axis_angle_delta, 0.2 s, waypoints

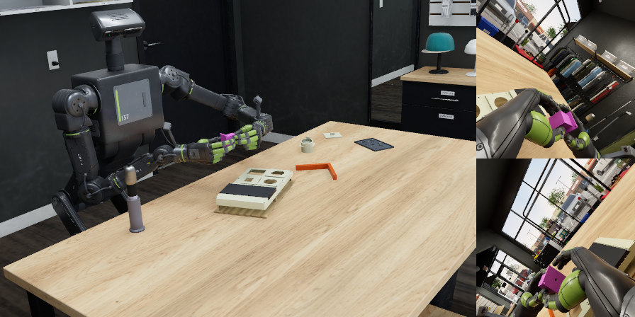R 448 104 180, 34 94 10, 94 -34 3, 58, tips 15 11 124, 23 84 125, 7 84 125, -10 40 66, -21 39 59. L 455 135 183, -31 -95 -7, -95 31 -3, 22, tips 15 -28 124, 24 -65 125, 6 -65 125, -10 -43 56, -22 -42 51. Base. Camera 1673 -1228 731, -63 71 -32, 76 65 -6

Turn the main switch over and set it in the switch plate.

right gripper: 4.8; thumb: 0.0 0.6 0.0; index: 0.0 -0.5 0.0; middle: 0.0 -0.5 0.0; ring: 0.0 0.0 0.0; little: 0.0 0.0 0.0
left position: 0.0 0.0 0.0; gripper: 0.8; thumb: 0.1 -1.1 -0.2; index: -0.1 0.6 -0.2; middle: -0.1 0.5 -0.2; ring: 0.0 0.0 0.0; little: 0.1 0.1 0.1
base: 0.0 0.0 0.0
